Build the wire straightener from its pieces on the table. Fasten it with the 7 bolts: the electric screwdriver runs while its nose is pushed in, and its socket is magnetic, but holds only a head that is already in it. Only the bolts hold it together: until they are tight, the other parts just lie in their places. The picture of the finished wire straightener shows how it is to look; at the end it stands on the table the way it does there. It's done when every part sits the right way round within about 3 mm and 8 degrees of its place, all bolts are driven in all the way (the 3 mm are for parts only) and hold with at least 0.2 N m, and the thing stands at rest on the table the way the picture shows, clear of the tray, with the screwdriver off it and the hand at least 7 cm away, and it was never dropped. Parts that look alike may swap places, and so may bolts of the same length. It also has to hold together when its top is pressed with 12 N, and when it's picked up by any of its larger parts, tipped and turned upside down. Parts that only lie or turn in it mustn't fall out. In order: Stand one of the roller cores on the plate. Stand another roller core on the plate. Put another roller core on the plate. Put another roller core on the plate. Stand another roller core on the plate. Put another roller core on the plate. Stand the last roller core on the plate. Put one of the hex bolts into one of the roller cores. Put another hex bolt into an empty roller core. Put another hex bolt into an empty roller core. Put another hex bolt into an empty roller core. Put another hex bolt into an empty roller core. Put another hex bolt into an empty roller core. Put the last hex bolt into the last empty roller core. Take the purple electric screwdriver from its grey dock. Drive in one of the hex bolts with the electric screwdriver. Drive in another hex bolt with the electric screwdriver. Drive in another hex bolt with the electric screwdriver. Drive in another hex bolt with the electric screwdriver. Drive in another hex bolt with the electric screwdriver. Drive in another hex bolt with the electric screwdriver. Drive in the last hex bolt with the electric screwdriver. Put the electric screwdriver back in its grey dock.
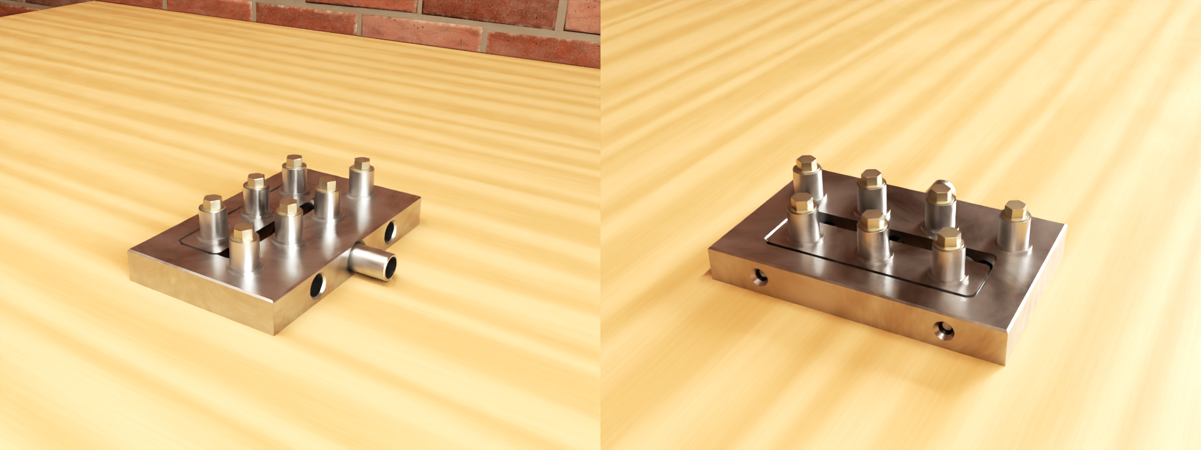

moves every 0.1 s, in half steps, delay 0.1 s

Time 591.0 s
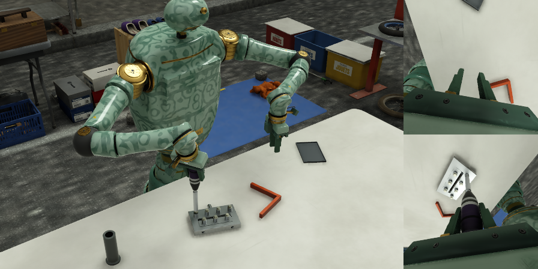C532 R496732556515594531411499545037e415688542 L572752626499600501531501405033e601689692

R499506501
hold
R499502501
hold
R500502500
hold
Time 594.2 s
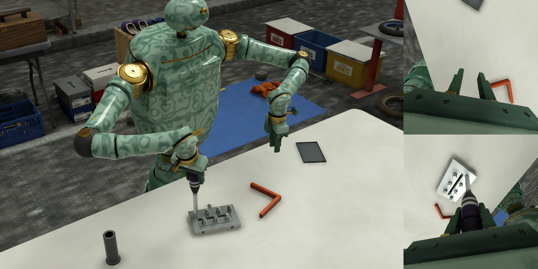C532 R496735556515594531411499545037e415689543 L572752626499600501531501405033e601689692

hold
hold
R499508499
hold
hold
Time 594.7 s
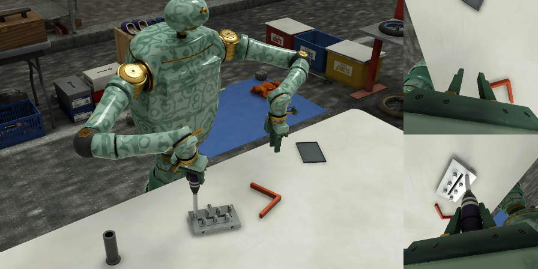C532 R496736556515594531411500545037e415689543 L572752626499600501531501405033e601689692

hold
hold
hold
Re500512503
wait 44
R499502499
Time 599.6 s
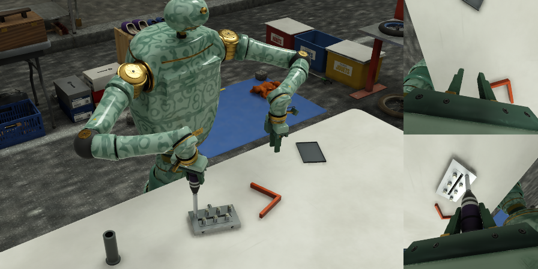C532 R496735556515594531411500545037e415690543 L572752626499600501531501405033e601689692

R497496500
R497488500
R497474500
R496446499
R491424497
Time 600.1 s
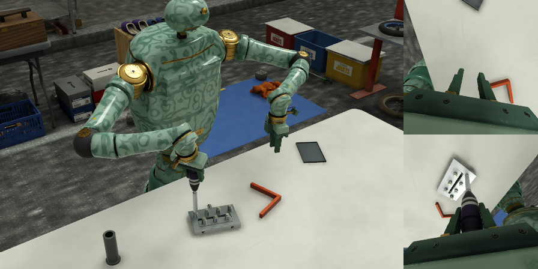C532 R495729555515594530411500545037e415687542 L572752626499600501531501405033e601689691

R477414489
R461416477500502500500
R441432460500510500500
R425452448500518500500
R420466442499524501500
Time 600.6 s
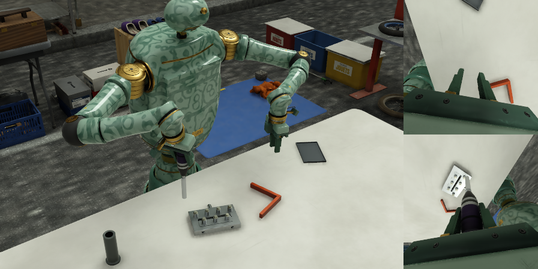C532 R482710547517594529414500551037e404677545 L572752626499600501531501405033e601689692

R420476442497530503500
R420482442497534503500
R417484442499536501500
R414486439500538500500
R415488438500540500500
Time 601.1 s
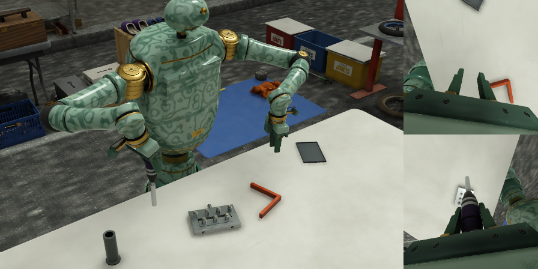C532 R457705528525595520438500579037e386670557 L572752626499600501531501405033e601689692

R415492441500540500500
R414494445500538500500
R415498447499534499500
R421504449499528499500e479496524
R437516462500518500500
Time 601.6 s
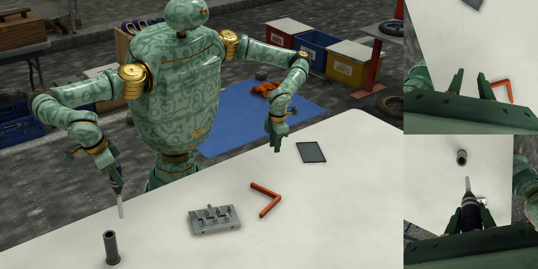C532 R437705515531594512464500593037e377667566 L572752626499600501531501405033e601689692

R456524474500508500500
R476522485500504500500
R491514495
R499508501
hold
